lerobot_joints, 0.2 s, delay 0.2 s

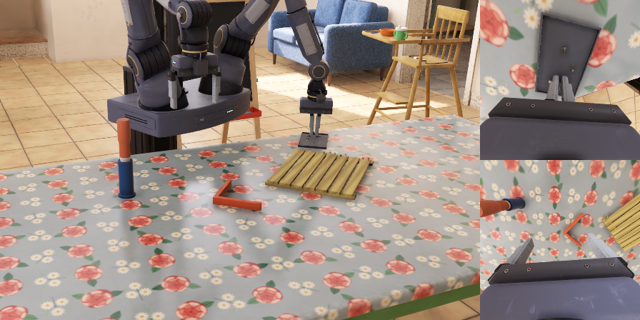R joints 16 15 2 93 -21 69 13, 433 -372 1022, 0 0 -100, 34 94 0, 110. L joints -23 51 -43 114 31 24 93, 409 247 785, 0 0 -100, -80 -60 0, 6. Torso joints 508. Base. Camera 1514 -1470 1446, -60 72 -36, 76 65 2
{"right_j1.pos": 16.1, "right_j2.pos": 14.5, "right_j3.pos": 2.1, "right_j4.pos": 92.7, "right_j5.pos": -21.2, "right_j6.pos": 68.8, "right_j7.pos": 12.7, "right_grip.pos": 100, "left_j1.pos": -23.2, "left_j2.pos": 51.3, "left_j3.pos": -42.7, "left_j4.pos": 113.9, "left_j5.pos": 30.7, "left_j6.pos": 24.2, "left_j7.pos": 92.5, "left_grip.pos": 6, "t1.pos": 508.1, "forward.pos": 0.0, "left.pos": 0.0, "turn_left.pos": 0.0}

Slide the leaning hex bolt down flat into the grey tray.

{"right_j1.pos": 16.1, "right_j2.pos": 14.5, "right_j3.pos": 2.1, "right_j4.pos": 92.7, "right_j5.pos": -21.2, "right_j6.pos": 68.8, "right_j7.pos": 12.7, "right_grip.pos": 100, "left_j1.pos": -24.1, "left_j2.pos": 54.1, "left_j3.pos": -42.7, "left_j4.pos": 111.6, "left_j5.pos": 33.5, "left_j6.pos": 24.8, "left_j7.pos": 97.1, "left_grip.pos": 0, "t1.pos": 508.1, "forward.pos": 0.1, "left.pos": 0.1, "turn_left.pos": 0.0}
